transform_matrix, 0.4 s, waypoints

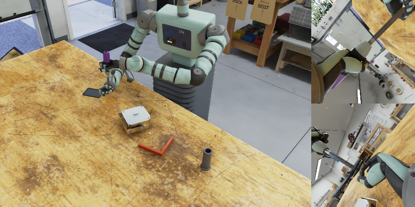R 544 -152 149, 36 89 27, 93 -38 0, 0, tips 15 33 90, 16 44 92, 6 36 59. L 588 -166 316, 89 -45 -6, 45 89 -1, 0, tips 30 -55 85, 17 -30 60, 4 -29 59. Base. Camera 1424 748 1026, -65 -45 -61, -56 83 0
right matrix: -0.102 0.926 0.363 0.544 -0.245 -0.377 0.893 -0.152 0.964 0.003 0.265 0.149; gripper: 0.000; thumb: 0.015 0.033 0.090; index: 0.016 0.044 0.092; middle: 0.006 0.036 0.059
left matrix: -0.059 0.453 0.890 0.588 0.024 0.891 -0.452 -0.166 -0.998 -0.006 -0.063 0.316; gripper: 0.000; thumb: 0.030 -0.055 0.085; index: 0.017 -0.030 0.060; middle: 0.004 -0.029 0.059
base: 0.000 0.000 0.000

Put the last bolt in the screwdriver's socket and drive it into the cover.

right matrix: -0.093 0.926 0.365 0.543 -0.235 -0.377 0.896 -0.153 0.967 -0.002 0.253 0.146; thumb: 0.015 0.034 0.090; index: 0.016 0.042 0.091; middle: 0.005 0.036 0.060
left matrix: -0.063 0.453 0.889 0.588 0.026 0.891 -0.452 -0.158 -0.998 -0.006 -0.068 0.347; thumb: 0.029 -0.062 0.081; index: 0.018 -0.039 0.044; middle: 0.004 -0.038 0.048
